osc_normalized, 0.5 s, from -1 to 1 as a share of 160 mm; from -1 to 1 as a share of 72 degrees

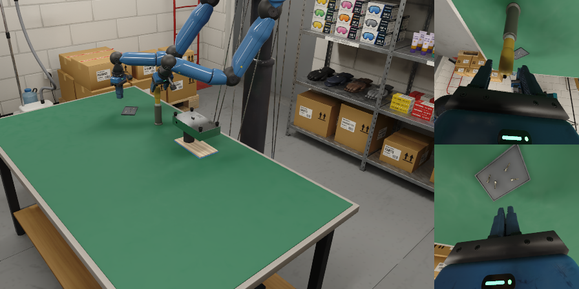R 518 -486 85, 0 0 -100, 88 48 0, 7. L 458 -170 217, -12 -60 -79, 98 -20 0, 60. Base. Camera 1559 1483 965, -60 -64 -48, -75 67 3

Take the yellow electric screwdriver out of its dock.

[0.000, 0.000, 0.000, 0.000, 0.000, 0.000, 0.81, -0.039, -0.153, -0.261, 0.000, 0.000, 0.000, -0.27, 0.000, 0.000, 0.000]
